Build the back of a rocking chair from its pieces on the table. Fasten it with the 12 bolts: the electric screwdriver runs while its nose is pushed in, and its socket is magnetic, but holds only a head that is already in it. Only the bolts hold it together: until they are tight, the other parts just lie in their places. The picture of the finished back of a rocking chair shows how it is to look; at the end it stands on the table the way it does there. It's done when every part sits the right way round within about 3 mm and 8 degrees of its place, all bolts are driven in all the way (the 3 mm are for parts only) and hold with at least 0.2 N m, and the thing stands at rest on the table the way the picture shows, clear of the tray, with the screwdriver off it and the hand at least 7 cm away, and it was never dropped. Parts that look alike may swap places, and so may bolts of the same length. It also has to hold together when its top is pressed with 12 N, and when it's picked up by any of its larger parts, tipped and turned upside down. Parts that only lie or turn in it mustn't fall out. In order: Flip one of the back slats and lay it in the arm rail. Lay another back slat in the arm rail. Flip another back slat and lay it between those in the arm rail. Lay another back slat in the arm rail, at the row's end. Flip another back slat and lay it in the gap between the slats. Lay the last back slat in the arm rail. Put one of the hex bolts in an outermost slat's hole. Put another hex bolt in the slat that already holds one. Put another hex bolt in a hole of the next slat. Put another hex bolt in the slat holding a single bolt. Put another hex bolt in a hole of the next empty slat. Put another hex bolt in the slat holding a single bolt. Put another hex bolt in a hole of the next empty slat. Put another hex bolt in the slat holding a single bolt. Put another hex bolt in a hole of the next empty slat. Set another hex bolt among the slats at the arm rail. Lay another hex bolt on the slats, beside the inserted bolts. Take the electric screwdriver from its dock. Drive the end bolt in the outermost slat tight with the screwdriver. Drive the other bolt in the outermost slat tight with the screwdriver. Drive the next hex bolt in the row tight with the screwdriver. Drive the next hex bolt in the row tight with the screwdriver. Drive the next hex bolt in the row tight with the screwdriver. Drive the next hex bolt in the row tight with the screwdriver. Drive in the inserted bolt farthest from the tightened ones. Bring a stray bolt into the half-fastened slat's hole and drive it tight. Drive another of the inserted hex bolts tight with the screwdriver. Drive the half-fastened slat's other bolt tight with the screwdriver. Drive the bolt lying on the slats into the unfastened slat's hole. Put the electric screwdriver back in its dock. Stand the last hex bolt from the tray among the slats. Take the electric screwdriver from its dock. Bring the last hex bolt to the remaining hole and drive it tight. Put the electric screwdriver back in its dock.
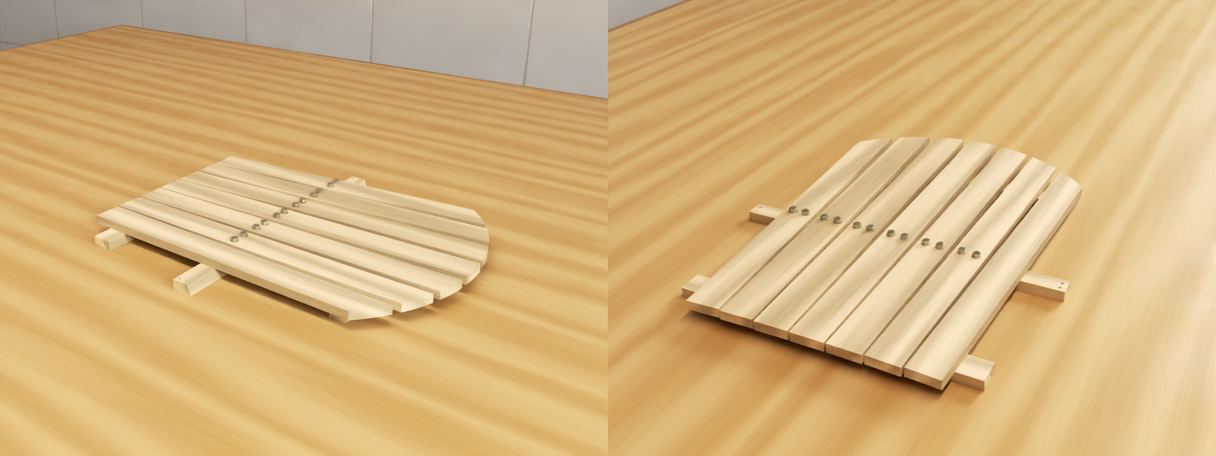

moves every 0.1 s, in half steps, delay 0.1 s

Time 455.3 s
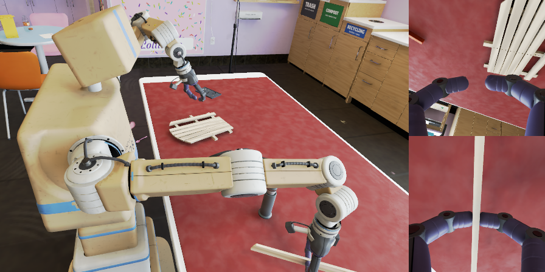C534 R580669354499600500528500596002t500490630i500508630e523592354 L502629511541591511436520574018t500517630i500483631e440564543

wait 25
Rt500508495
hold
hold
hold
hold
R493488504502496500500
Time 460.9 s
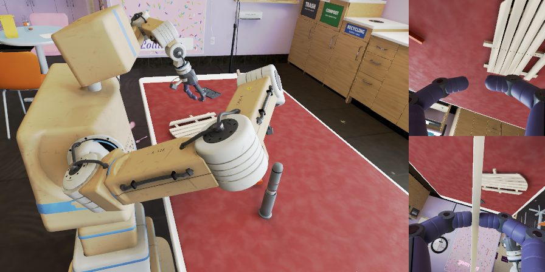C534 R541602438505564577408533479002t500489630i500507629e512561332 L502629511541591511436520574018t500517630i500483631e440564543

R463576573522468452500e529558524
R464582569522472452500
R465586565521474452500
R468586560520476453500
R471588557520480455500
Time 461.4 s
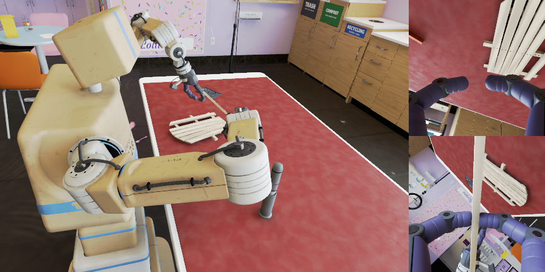C534 R532622457505546589440572466002t500489630i500507629e520577339 L502629511541591511436520574018t500517630i500483631e440564543

R471594557518482455500t500509494e517590554 Lt500502500i500498500
R472592555518486455500 L507502489499506504500
R472594555518486455500 L518508478500516508500t500502500i500498500e524488486
R475588551517488459500 L538518456498530516500t500505500i500494500e543476468
R479576542513492464500 L556530440496544526500t500502500i500498500e563474448
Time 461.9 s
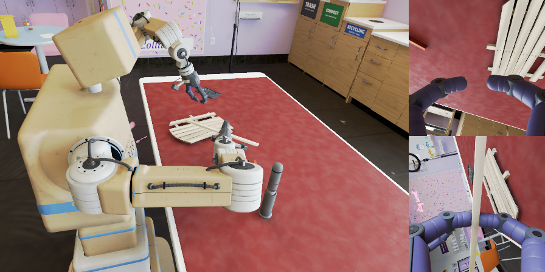C534 R525646473505530595480594472002t500489630i500507629e523599353 L505631508537592508442517579022t500520630i500481631e442563541

R484560529511494474500 L572540427493556529500t500507500i500493500e585490433
R489538520507496481500i500486491 L581544417489564528500t500501500i500499500
R493520511505500489500 L578548419485564525500t500505500i500495500
L573548426484562523500
L558536441485550517500
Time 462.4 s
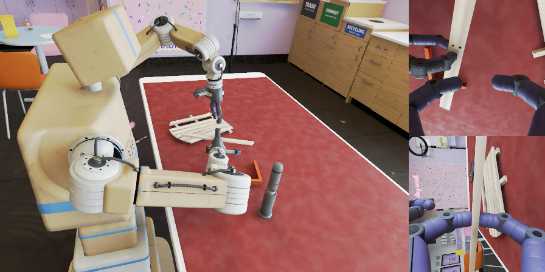C534 R522657480506522597499598478002t500489630i500507629e520613363 L523643489510599486485515598034t500526630i500475631e464563523

R497498497 L540524456489534510500
L518510478493516502500
hold
L498498500500500500500
hold
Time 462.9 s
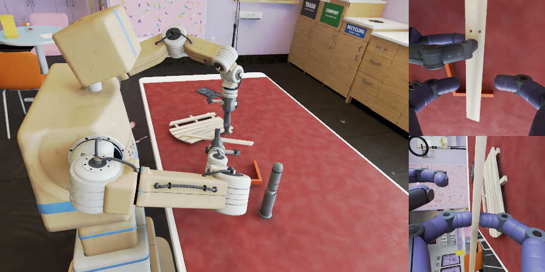C534 R522657480506522597499598478002t500489630i500507629e520614363 L531648481499598479505522598038t500527630i500473631e476568507

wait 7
Rt500510494
hold
hold
hold
hold
hold
Ri500486492
hold
L495502497500502500500
L492514490504510501500
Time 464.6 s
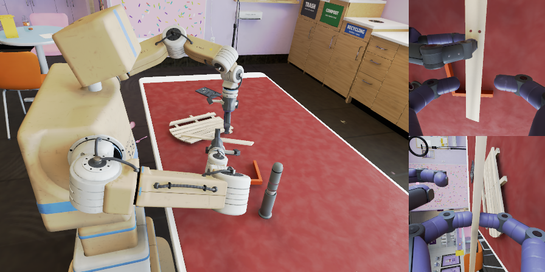C534 R522657480506522597498598478001t500489630i500507630e520614363 L531648481499598479505521598038t500528630i500473631e476569507

L491524485506514500500
L493526488504510499500
L494524490502506500500
L495522495
L497518495
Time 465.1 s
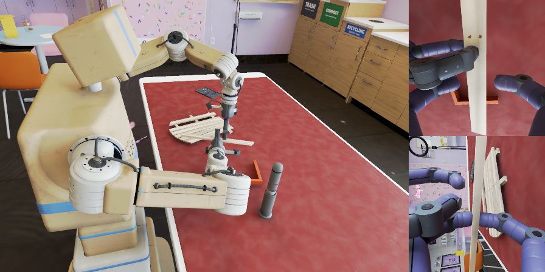C534 R522657480506522597498598478001t500489630i500507630e520614363 L530653479497598482512518598038t500528630i500473631e478571505

Rt500510493 L497510497
hold
hold
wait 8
Lt500493500i500505500
hold
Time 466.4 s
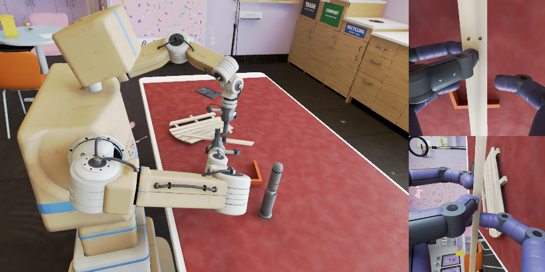C534 R522657480506522597498598478001t500489630i500507630e520614363 L530657478497598482513518597038t500528630i500473631e479573505

Li500505500
Li500505500
Li500505500
Lt500504500i500505500
Li500505500
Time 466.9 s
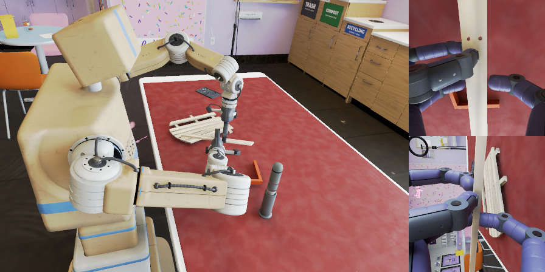C534 R522657480506522597498598478001t500489630i500507630e520614363 L530657478496598482513518598024t500520630i500480631e479573505

Li500505500
Lt500498499i500502499
Lt500494498i500504497
hold
Lt500495499i500505498
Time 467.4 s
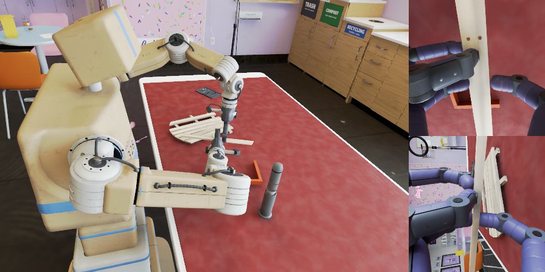C534 R522657480506522597498598478001t500489630i500507630e520614363 L530657478496598482513518597021t500522629i500484630e479573505

hold
Lt500496499i500507497
Ri500486492 Lt500495498i500509496
Lt500494498i500510496
Lt500494497i500511495
Lt500493497i500512494
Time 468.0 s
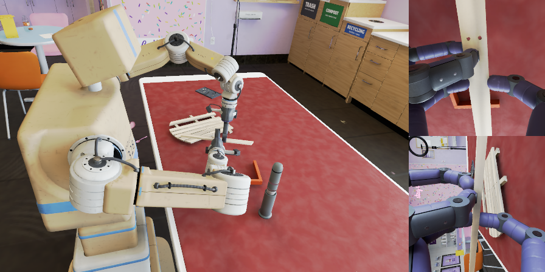C534 R522657480506522597498598478002t500489630i500507630e520614363 L530657478497598482513518598019t500520630i500484630e479573505

hold
Lt500492496i500513493
Li500514493
Rt500508494i500489494
Rt500503498i500495498
Rt500499500i500501500
Rt500497500i500503500
Rt500495500i500505500
Rt500492500i500508499 Li500513493
